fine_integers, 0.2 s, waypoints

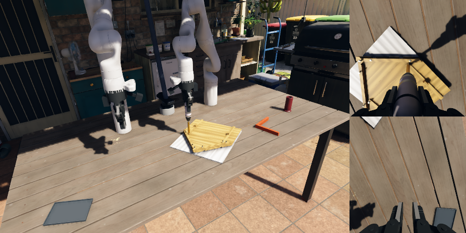R 439 -398 251, 0 0 -100, 94 -33 0, 14. L 352 -41 187, 1 0 -100, -97 25 -1, 32. Camera 1196 -535 641, -80 39 -46, 47 88 -7
43888,-39836,25065,25589,18204,-35,1419,35186,-4053,18717,-19102,24770,-103,3181

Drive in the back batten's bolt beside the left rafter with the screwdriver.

43887,-39840,25064,25590,18205,-37,1419,35148,-4000,18352,-19091,24761,-55,0
